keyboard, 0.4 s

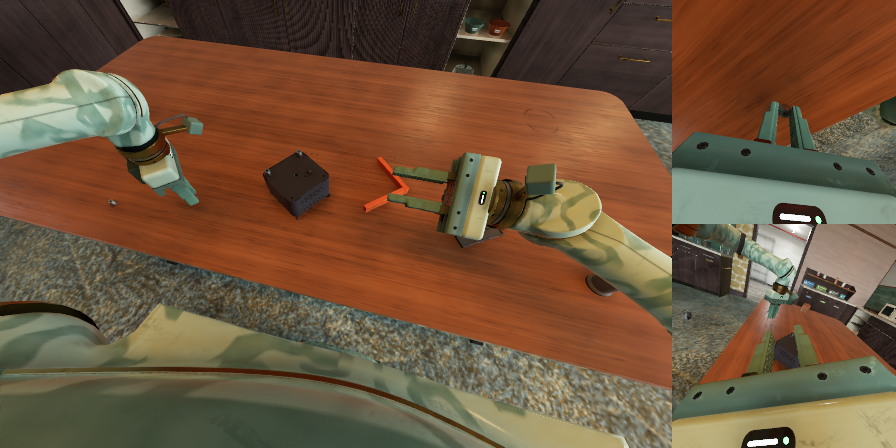R 92 259 214, -97 1 25, 21 -53 82, 28. L -322 398 300, 0 100 0, 50 0 -87, 17. Base. Head 14 60. Camera 482, 0 87 50, 100 0 0

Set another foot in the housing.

L> d82 r30 e3 x4
